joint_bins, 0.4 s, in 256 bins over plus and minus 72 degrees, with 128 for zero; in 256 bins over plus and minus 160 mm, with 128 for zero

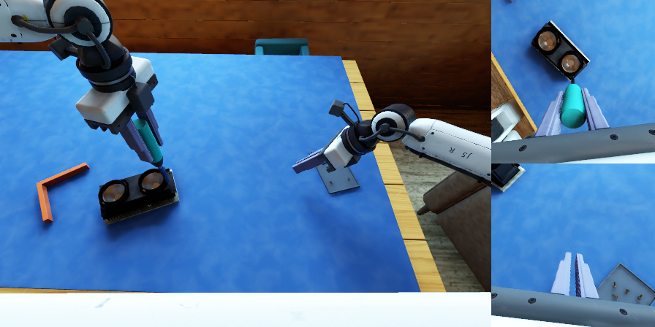R joints 54 49 -75 93 -97 51 -12, 500 -150 58, 18 49 -85, 76 -62 -19, 9. L joints 108 43 -112 107 -80 77 133, 443 195 215, -1 0 -100, 96 -28 -1, 33. Torso joints 407. Base. Head 0 56. Camera 141 0 604, 56 0 -83, 0 -100 0

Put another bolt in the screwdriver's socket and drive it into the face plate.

145 112 119 98 117 163 147 19 127 128 128 128 127 127 128 1 128 128 128 128 128 128
